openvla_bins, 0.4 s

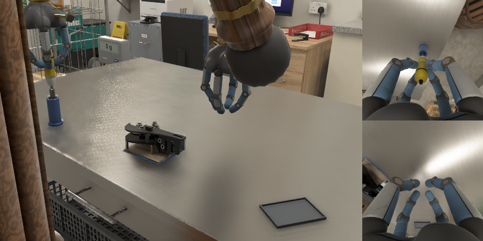R 127 -43 1127, -1 93 37, 88 18 -44, 28, tips 0 -24 179, 23 0 179, 0 23 179, -24 0 179. L -409 -180 1191, 0 92 40, 34 38 -86, 23, tips 0 21 178, 23 -7 178, -5 -22 178, -20 5 177. Base. Camera 488, 1 -93 -37

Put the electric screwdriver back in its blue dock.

128 128 128 128 128 128 36 128 128 128 128 128 128 128 128 128 128 128 128 128 158 141 128 128 128 11 128 128 128 128 128 128 128 128 128 127 127 129 128 128 128
